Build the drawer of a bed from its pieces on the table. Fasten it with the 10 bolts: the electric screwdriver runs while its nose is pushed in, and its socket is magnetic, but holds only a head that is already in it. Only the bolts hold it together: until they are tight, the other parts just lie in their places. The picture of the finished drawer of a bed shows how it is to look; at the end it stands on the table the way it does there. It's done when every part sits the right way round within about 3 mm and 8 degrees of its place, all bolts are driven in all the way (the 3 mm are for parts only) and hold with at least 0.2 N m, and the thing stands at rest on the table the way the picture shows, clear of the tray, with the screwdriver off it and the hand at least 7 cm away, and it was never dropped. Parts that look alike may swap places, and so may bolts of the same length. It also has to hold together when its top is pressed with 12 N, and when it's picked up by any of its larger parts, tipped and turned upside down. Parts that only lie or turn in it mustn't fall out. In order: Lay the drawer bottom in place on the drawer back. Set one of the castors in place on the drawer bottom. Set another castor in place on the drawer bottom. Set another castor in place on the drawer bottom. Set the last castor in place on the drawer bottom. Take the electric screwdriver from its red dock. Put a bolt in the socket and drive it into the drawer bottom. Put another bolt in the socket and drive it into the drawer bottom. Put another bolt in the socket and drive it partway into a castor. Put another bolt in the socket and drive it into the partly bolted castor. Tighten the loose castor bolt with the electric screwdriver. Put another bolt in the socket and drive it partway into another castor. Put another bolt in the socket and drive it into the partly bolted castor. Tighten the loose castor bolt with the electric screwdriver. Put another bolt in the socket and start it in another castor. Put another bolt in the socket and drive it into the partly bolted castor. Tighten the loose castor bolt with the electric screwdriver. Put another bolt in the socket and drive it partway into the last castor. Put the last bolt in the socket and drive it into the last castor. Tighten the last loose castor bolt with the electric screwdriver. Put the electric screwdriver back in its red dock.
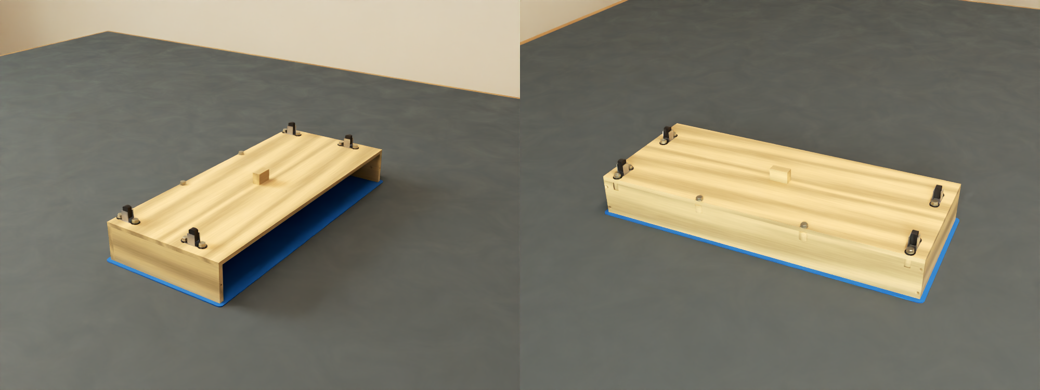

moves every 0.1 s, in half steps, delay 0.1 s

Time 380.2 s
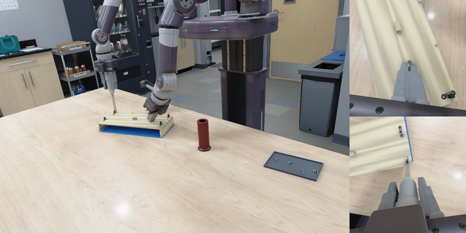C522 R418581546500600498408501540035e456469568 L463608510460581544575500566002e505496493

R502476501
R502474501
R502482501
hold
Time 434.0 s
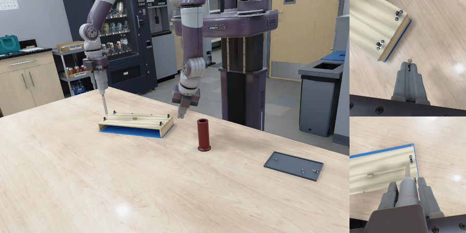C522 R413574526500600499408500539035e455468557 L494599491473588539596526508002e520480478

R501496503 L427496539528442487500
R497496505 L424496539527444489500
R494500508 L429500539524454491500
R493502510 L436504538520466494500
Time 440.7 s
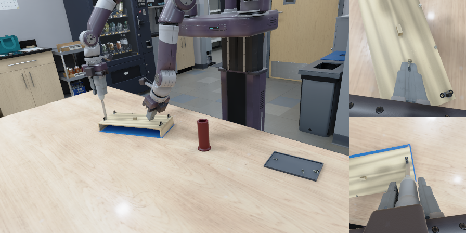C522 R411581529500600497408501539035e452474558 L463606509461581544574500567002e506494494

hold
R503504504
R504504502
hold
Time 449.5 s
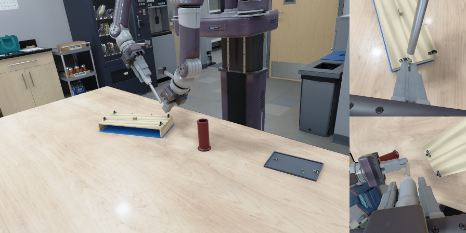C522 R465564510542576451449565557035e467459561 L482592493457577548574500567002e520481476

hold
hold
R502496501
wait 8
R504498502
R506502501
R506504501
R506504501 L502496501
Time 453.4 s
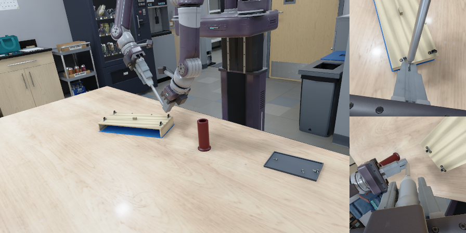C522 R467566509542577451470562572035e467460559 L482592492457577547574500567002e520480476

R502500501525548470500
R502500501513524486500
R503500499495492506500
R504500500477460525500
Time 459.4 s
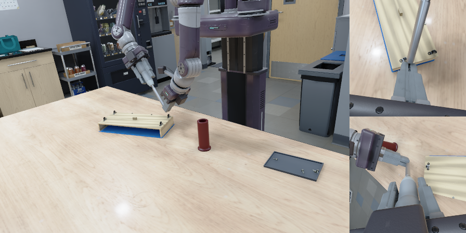C522 R468565508542577451415552509035e470461561 L482592493457577548574500567002e520480476

R502496501
R502496501498500499500
hold
R503496504
hold
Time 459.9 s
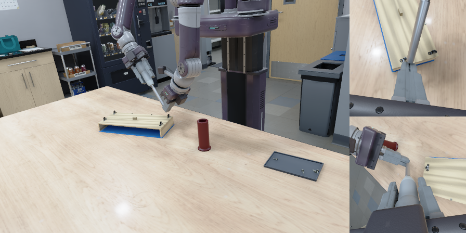C522 R468565508542577452415551507035e470462561 L482592493457577548574500567001e520480476

hold
R502496501
hold
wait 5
R501496503
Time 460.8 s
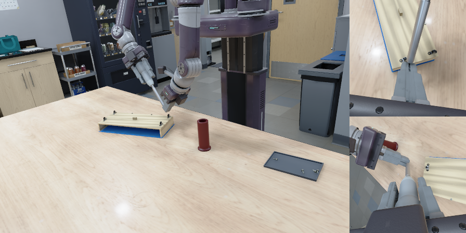C522 R468565508542577451415551507035e470461561 L482592493457577548574500567001e520480476

hold
hold
hold
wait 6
L501500503500500500514
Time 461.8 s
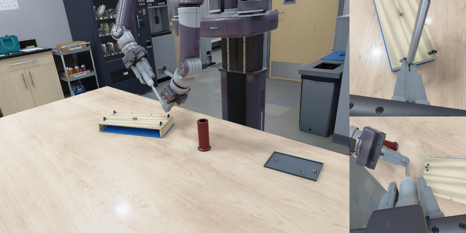C522 R468565509542577451415552507035e470462561 L482592493457577548574500567001e520480476

L501500503500500500508
hold
hold
R501496503 L503498499
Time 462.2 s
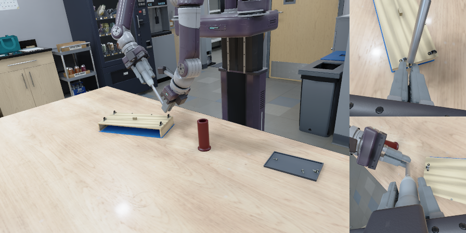C522 R468565509542576451415552507035e470462561 L482592493457577548574500567008e520480476

R500492504 L509496495
R497488507 L513496491
R493484510 L518496484
R491482514501500503500 L524496482497502501500
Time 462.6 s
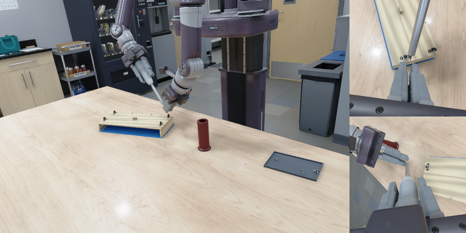C522 R467564509542576451415552507035e470461562 L484592491457577548574500567008e521480475

R488488512503500504500 L522496486495506502500
R481494509506502505500 L522500491491514505500
R466496511511502510500 L535502488486524511500
R451496515514504513500 L548502483479534517500
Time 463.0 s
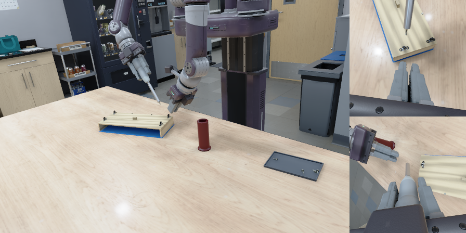C522 R463562512539580454413549510035e469458563 L489592488458578547579506561008e524479472

R438498515518506517500 L561502478473544520500
R430500513522506519500 L572504474470552521500
R423502514524506520500 L576508469469556523500
R420504515524506520500 L574508470471554524500
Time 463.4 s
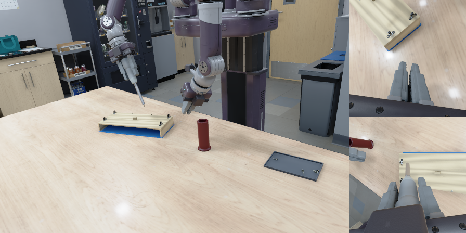C522 R449562515527590465409535519035e467456562 L503593482461581545592529527008e532478468

R423508517525508518500 L570506473472552522500
R428510517525508518500 L567504474472552522500
R425508518524508520500 L569504471471554524500
R421510518524510520500 L570504469471556524500
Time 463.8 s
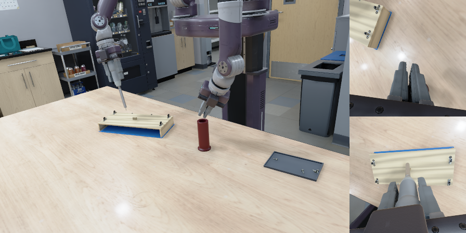C522 R432565518514597482406519529035e462458559 L518594475463583542586548483008e544478463

R424516515523510517500 L565504464472556522500
R432520512517508515500 L558506461472556522500
R449524509513506510500 L550508459472558522500
R465526508507504508500 L545506457472558522500
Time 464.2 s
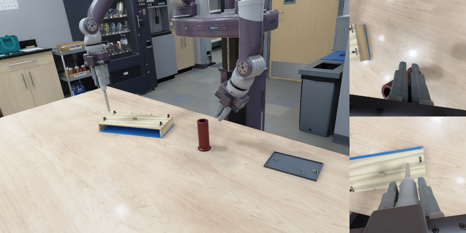C522 R416569521502600497407503537035e457465556 L531596467464585540560553440008e556479459

R480520506 L542504458475556521500
R492512503 L541504460475552519500
L543506456473554520500
R501500503 L544508454473558520500
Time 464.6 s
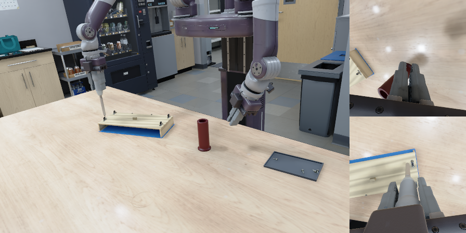C522 R412574522499600499408500538035e455471555 L541597457466586537520545413008e563481457

L544506454471558520500
L543504456474558519500
L543504460474556517500
L542504462475554515500
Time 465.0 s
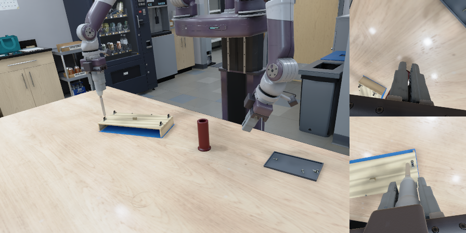C522 R412574522499600499408500538035e455471555 L550599447469588534473526407008e570484456

L540506461475556515500
L540508461477554516500
L539518468481544511500
L538526471486534507500
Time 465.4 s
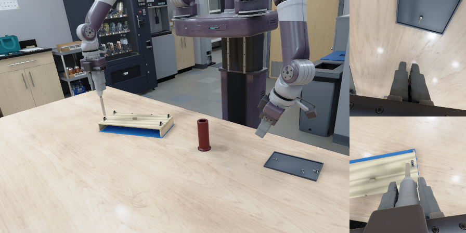C522 R412574522499600499408500538035e455471555 L559601438471590532436506423008e576488455

L531528477491520505500
L522528486495508502500
L514522493
L508514497
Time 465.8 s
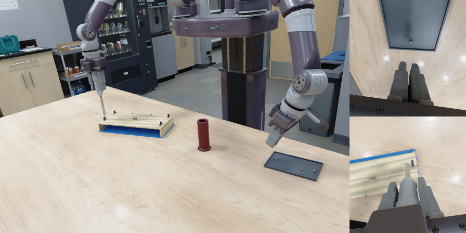C522 R412574522499600499408500538035e455471555 L565607434472591531426500433008e579496454

hold
hold
hold
hold
hold
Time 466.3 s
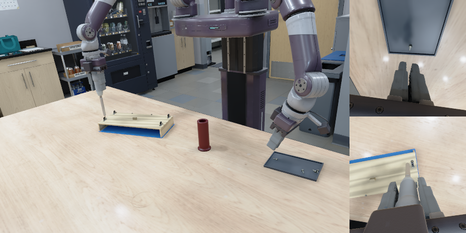C522 R412574522499600499408500538035e455471555 L566609433472591530426500432008e580498454

hold
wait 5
L499502502500498500500
L498508504500496500500
L496518505500494500500
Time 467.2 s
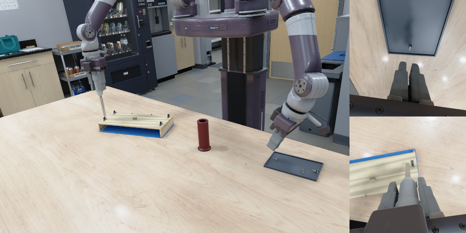C522 R412574522499600499408500538035e455471555 L566609433472591530427500432008e580499454

L496524505500492500500
L497526505498492499500
L499522502498494499500
L501516503
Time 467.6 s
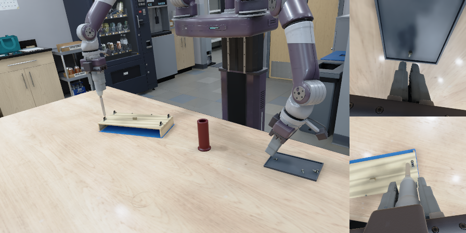C522 R412574522499600499408500538035e455471555 L565615434471591529431501428008e580503455

L502512501
L502510501
L502508501
L502504501
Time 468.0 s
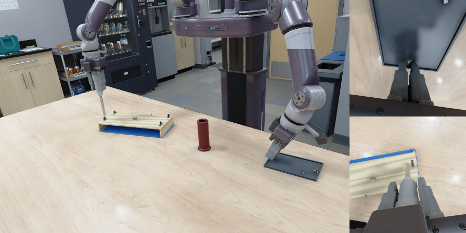C522 R412574522499600499408500538035e455471555 L565618434471591529431501428008e580507455

hold
hold
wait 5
L501498503500500500497
hold
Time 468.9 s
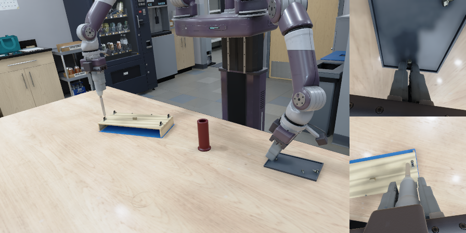C522 R412574522499600499408500538035e455471555 L565619433471591528431500428008e580508455

hold
hold
hold
hold
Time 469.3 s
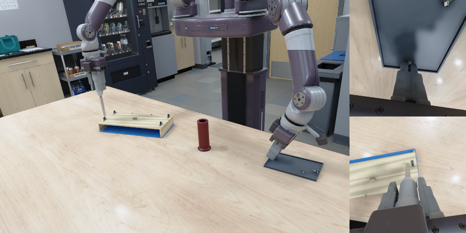C522 R412574522499600499408500538035e455471555 L565619434471591528431500428002e580508456

hold
L499498502
L499496502
hold
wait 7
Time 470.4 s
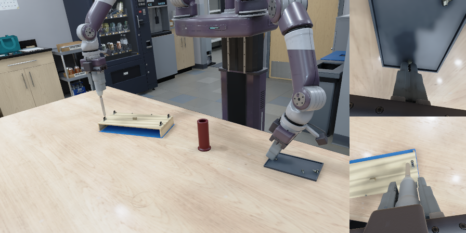C522 R412574522499600499408500538035e455471555 L565618433471591528431501428002e580508455

hold
hold
hold
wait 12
L501490503
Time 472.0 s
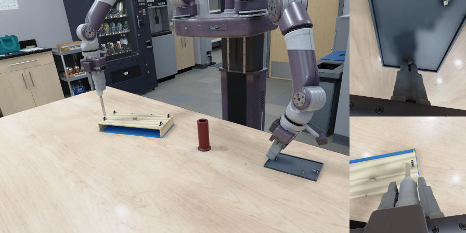C522 R412574522499600499408500538035e455471555 L565618433471591528431501428002e580508455

L500482504
L497472505
L492460507
L489446510500498500500
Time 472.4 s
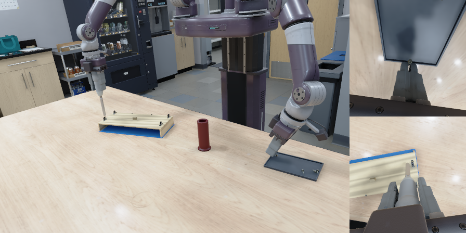C522 R412574522499600499408500538035e455471555 L565614434471591528431500427002e580504455

L483438517503496499500
L473444525506488496500
L463456536511478494500
L457472544518466491500
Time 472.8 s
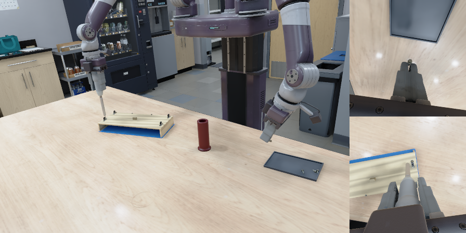C522 R412574522499600499408500538035e455471555 L560602438471591528437504423002e577490455

L455486549522456486500
L452492555526448483500
L449494558526444481500e461484499
R501496503 L444494562527442480500
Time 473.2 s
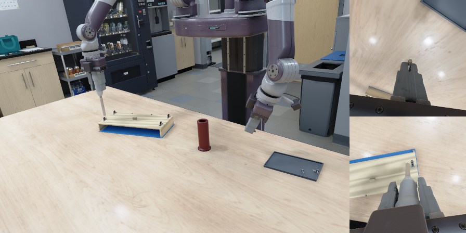C522 R412574522499600499408500538035e455471555 L550600448471590533469523408002e571484456

L441494561525442479500
L442496559524444478500
L443494555524446478500
L443496560524446478500
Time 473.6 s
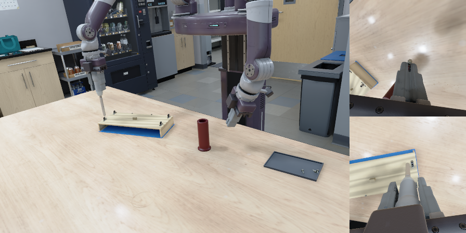C522 R412574522499600499408500538035e454471555 L537599461471588537515542410002e560481458

L441498565524444476500
L436498565523442473500
L434498562523444473500
L430498555523444475500
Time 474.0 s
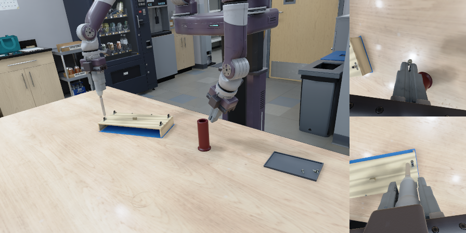C522 R412574522499600499408500538035e454471555 L523599474472587540558548435002e547480462

L423496550521442474500
L422494543520442476500
L426498536521444479500
L424498535521444479500
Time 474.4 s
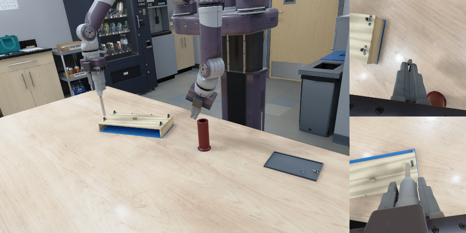C522 R412574522499600499408500538035e454471555 L507598485472587542588540475002e532480469

L423498537521444479500
L421496536523442480500
L420496538523440480500
R501496503 L424496535524442482500
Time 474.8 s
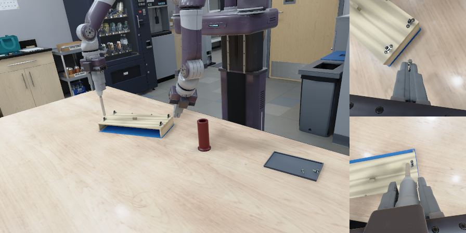C522 R412574522499600499408500538035e454471555 L489598493469585543595524521002e521482477

R498496504 L430498531523446484500
R495500506 L433502535522452486500
R491504509 L434502537520460490500
R489506508 L439508540514472493500
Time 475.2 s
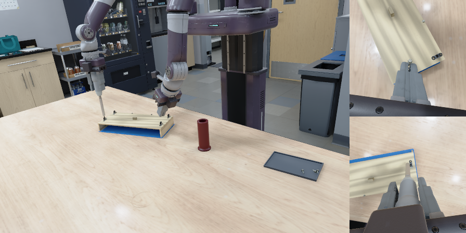C522 R411574523500600499408500538035e454471555 L474599500464582544581505558002e513484485

R490506507 L450516541508484497500
R496504505 L464520534
R501502503 L477520525499498502500
R504500502 L489518515
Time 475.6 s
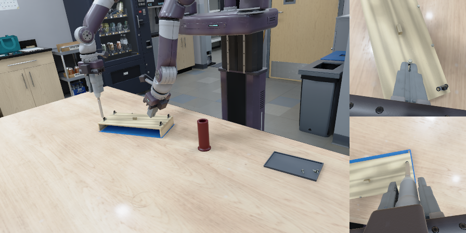C522 R408576524500600499408500538035e452474556 L464603508462581545575499567002e507490492

L497514507
L501508503
hold
hold
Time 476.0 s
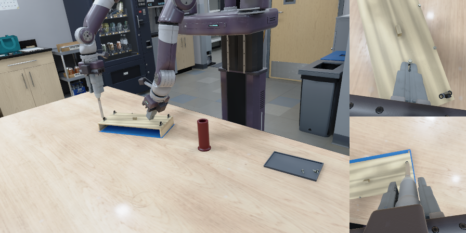C522 R409577524499600499408500538035e452474556 L463606510461581544574499567002e506493494

hold
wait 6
R504498500
R504500500
R503500499
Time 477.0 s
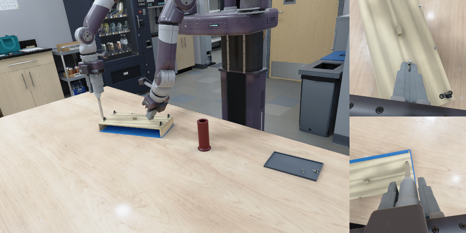C522 R409577524499600499408500538035e452474556 L463606510461581544574499567002e506493494

R503500499
R504502500
R504502502
R502502501
